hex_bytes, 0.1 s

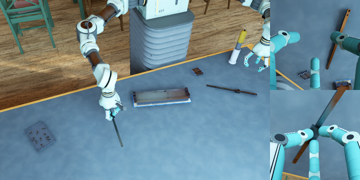R -116 904 679, 0 100 -1, -95 0 -32, 14, tips 0 -12 145, 16 7 146, -15 7 146. L 658 846 971, 0 100 0, 36 0 -93, 59, tips 0 38 146, 33 -19 147, -32 -19 147. Base. Camera 986, 0 73 68, 100 0 0

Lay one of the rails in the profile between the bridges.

7AF7197F77F7801950FFE800800800800800800800800800800800800800800800948800800800800800800800800800800800800
